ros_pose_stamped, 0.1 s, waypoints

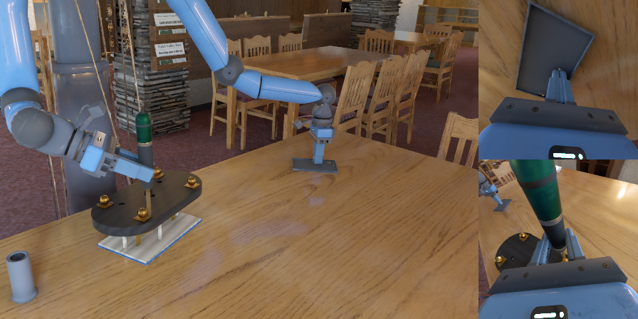R 536 -76 211, 38 82 -43, 91 -42 0, 30. L 346 633 15, 1 -1 -100, -88 48 -2, 2. Base. Camera 1291 -403 573, -74 55 -38, 58 81 3
right_pose: {position: {x: 0.5357, y: -0.0756, z: 0.2113}, orientation: {x: -0.714, y: -0.455, z: -0.450, w: 0.285}}
right_gripper: {position: 0.0299}
left_pose: {position: {x: 0.3460, y: 0.6330, z: 0.0151}, orientation: {x: -0.508, y: 0.861, z: -0.006, w: 0.005}}
left_gripper: {position: 0.0017}
base: {forward: 0.0000, left: 0.0000, turn_left: 0.000}

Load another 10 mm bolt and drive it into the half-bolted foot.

right_pose: {position: {x: 0.5361, y: -0.0744, z: 0.2039}, orientation: {x: -0.718, y: -0.456, z: -0.443, w: 0.283}}
right_gripper: {position: 0.0000}
left_pose: {position: {x: 0.3464, y: 0.6325, z: 0.0129}, orientation: {x: -0.510, y: 0.860, z: -0.011, w: 0.008}}
left_gripper: {position: 0.0000}
base: {forward: 0.0001, left: 0.0004, turn_left: 0.000}
